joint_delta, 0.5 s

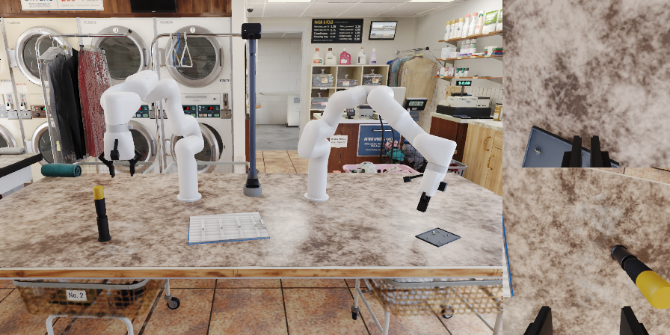R joints 68 -18 -80 111 -18 73 -16, 499 -488 274, 0 1 -100, 18 -98 -1, 60. L joints -36 24 -17 108 22 60 161, 409 701 96, 7 -25 -97, -72 66 -22, 8. Camera 1715 -6 627, -96 0 -27, 0 100 0

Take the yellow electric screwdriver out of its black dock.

R667441274425438494444500 L600555501542466199545501
